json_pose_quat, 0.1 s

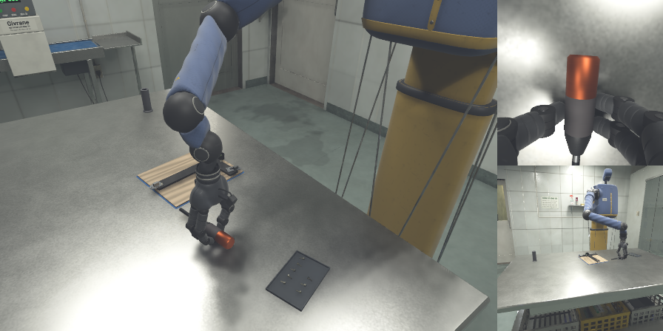R 762 -84 25, 0 1 -100, 97 23 0, 29, tips 0 -27 176, 15 24 178, -15 24 178. Base. Camera 1064 524 669, -48 -69 -54, -82 57 0
{"arm": {"position": [0.762, -0.084, 0.025], "rotation": [0.004, -0.619, -0.785, -0.004], "gripper": 0.029, "thumb": [0.000, -0.027, 0.176], "index": [0.015, 0.024, 0.178], "middle": [-0.015, 0.024, 0.178]}, "base": [0.000, 0.000, 0.000]}

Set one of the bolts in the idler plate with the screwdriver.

{"arm": {"position": [0.757, -0.077, 0.039], "rotation": [0.003, -0.619, -0.786, -0.013], "gripper": 0.014, "thumb": [0.000, -0.005, 0.168], "index": [0.015, 0.008, 0.172], "middle": [-0.015, 0.009, 0.173]}}
